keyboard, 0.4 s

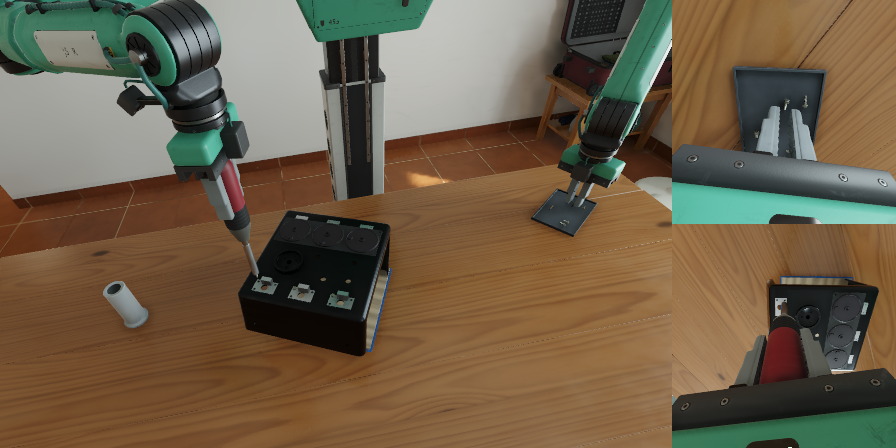R -175 311 404, 0 100 0, 10 0 100, 36. L 529 596 693, 0 100 0, 60 0 -80, 11. Camera 624, -5 67 74, 100 8 0

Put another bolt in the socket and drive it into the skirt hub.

R> x36 L> f12 w1
